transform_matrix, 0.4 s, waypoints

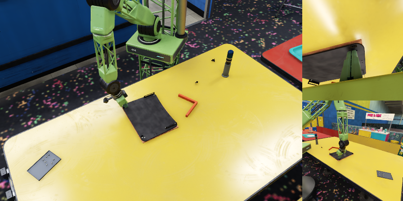R 612 103 779, -25 19 -95, -61 -79 0, 0. Base. Camera 1485 717 1971, -60 -31 -73, -42 90 -3
matrix: 0.751 -0.612 -0.249 0.612 -0.582 -0.791 0.189 0.103 -0.313 0.003 -0.950 0.779; gripper: 0.000
base: 0.000 0.000 0.000

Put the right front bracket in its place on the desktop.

matrix: 0.754 -0.609 -0.246 0.612 -0.580 -0.793 0.186 0.104 -0.309 0.002 -0.951 0.779; gripper: 0.009
